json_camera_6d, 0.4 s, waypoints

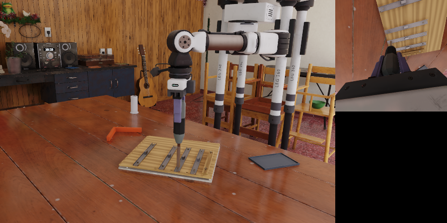R 36 16 850, 0 97 26, 27 -25 93, 34. Base. Camera 439, 2 -96 -27
{"arm": {"position": [0.036, 0.016, 0.850], "rotation": [-0.964, -0.071, 0.258, 0.267, -0.252, 0.930], "gripper": 0.034}, "base": [0.000, 0.000, 0.000]}

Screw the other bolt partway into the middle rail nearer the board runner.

{"arm": {"position": [0.036, 0.017, 0.851], "rotation": [-0.964, -0.072, 0.257, 0.267, -0.252, 0.930], "gripper": 0.000}, "base": [0.000, 0.000, 0.000]}
